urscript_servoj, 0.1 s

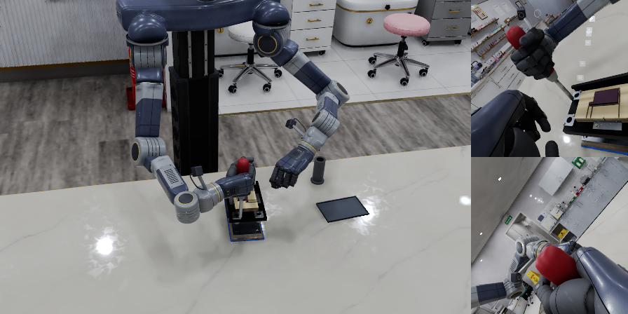R joints 17 38 -28 52 113 -100 -3, 453 -24 247, -77 63 8, 63 77 8, 0, tips 35 63 103, 20 36 71, 6 36 68, -9 32 63, -22 31 60. L joints 52 50 -80 92 83 -56 -43, 494 67 152, 11 -26 -96, -36 89 -29, 5, tips 18 -33 107, 18 -62 108, 6 -43 74, -10 -40 66, -21 -39 59. Torso joints 592. Base. Camera 1620 -558 1149, -76 32 -57, 38 93 2
servoj([0.3016, 0.6648, -0.4924, 0.9091, 1.9685, -1.7400, -0.0564]) # right
rq_move(255) # right
set_thumb([0.035, 0.063, 0.103]) # right
set_index([0.020, 0.036, 0.071]) # right
set_middle([0.006, 0.036, 0.068]) # right
set_ring([-0.009, 0.032, 0.063]) # right
set_little([-0.022, 0.031, 0.060]) # right
servoj([0.9051, 0.8813, -1.3969, 1.6084, 1.4568, -0.9723, -0.7436]) # left
rq_move(242) # left
set_thumb([0.018, -0.033, 0.107]) # left
set_index([0.018, -0.062, 0.108]) # left
set_middle([0.006, -0.043, 0.074]) # left
set_ring([-0.010, -0.040, 0.066]) # left
set_little([-0.021, -0.039, 0.059]) # left
set_torso([0.592])
set_base([0.000, 0.000, 0.0000])

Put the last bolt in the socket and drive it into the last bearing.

servoj([0.2925, 0.6647, -0.4897, 0.8769, 1.9774, -1.7467, -0.0692]) # right
set_thumb([0.034, 0.065, 0.102]) # right
set_index([0.022, 0.045, 0.056]) # right
set_middle([0.005, 0.045, 0.056]) # right
set_ring([-0.010, 0.043, 0.055]) # right
set_little([-0.023, 0.040, 0.049]) # right
servoj([0.9021, 0.8829, -1.3951, 1.6049, 1.4585, -0.9727, -0.7439]) # left
set_base([0.000, 0.000, 0.0003])
